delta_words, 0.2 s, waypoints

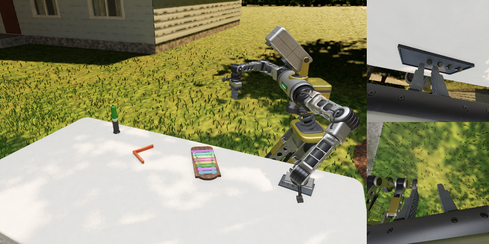R 359 681 1839, -1 100 0, -25 0 97, 40. L 521 805 997, 34 71 62, -87 0 49, 16. Base. Camera 835, -1 43 90, 100 2 0

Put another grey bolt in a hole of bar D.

R right 0 L right 1 down 8 B500500500
